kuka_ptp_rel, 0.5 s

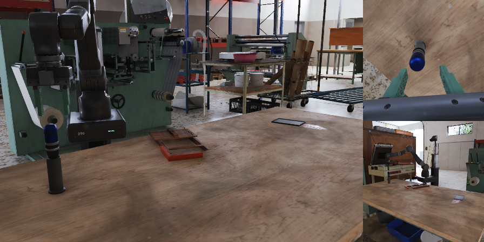R joints 7 50 50 0 80 5, 694 -139 238, 0 0 -100, 20 98 0, 58. Torso joints 439. Base. Camera 1676 -71 420, -93 29 -23, 30 95 -1

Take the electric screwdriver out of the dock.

PTP_REL {A1 0.65, A2 0.87, A3 1.43, A4 0.00, A5 -2.29, A6 -0.66}
